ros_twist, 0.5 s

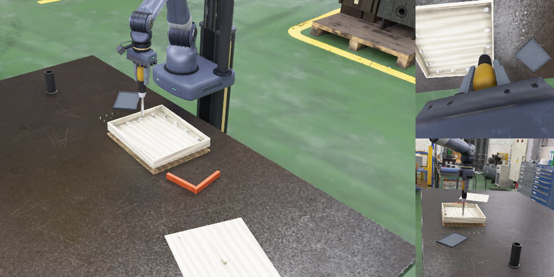R 478 254 214, 0 -1 -100, 16 -99 1, 36. Base. Camera 1514 1648 1062, -60 -59 -54, -73 68 5

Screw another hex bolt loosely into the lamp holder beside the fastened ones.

twist: {linear: {x: 0.000, y: 0.000, z: -0.014}, angular: {x: 0.00, y: 0.00, z: 0.00}}
gripper: {position: 0.000}
cmd_vel: {linear: {x: 0.000, y: 0.000}, angular: {z: 0.000}}
